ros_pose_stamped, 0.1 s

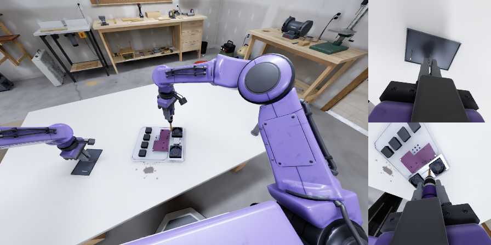R 572 -44 211, 0 0 -100, 78 -63 0, 32. L 519 423 51, 1 7 -100, 98 -21 -1, 9. Base. Camera 127 -18 659, 64 -15 -75, -22 -97 0
right_pose: {position: {x: 0.5717, y: -0.0444, z: 0.2111}, orientation: {x: 0.903, y: 0.431, z: -0.001, w: 0.000}}
right_gripper: {position: 0.0322}
left_pose: {position: {x: 0.5188, y: 0.4233, z: 0.0513}, orientation: {x: -0.776, y: -0.630, z: -0.023, w: 0.023}}
left_gripper: {position: 0.0091}
base: {forward: 0.0000, left: 0.0000, turn_left: 0.000}

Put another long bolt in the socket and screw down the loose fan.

right_pose: {position: {x: 0.5713, y: -0.0442, z: 0.2123}, orientation: {x: 0.903, y: 0.430, z: -0.001, w: 0.001}}
right_gripper: {position: 0.0001}
left_pose: {position: {x: 0.5189, y: 0.4238, z: 0.0402}, orientation: {x: -0.777, y: -0.628, z: -0.031, w: 0.025}}
left_gripper: {position: 0.0096}
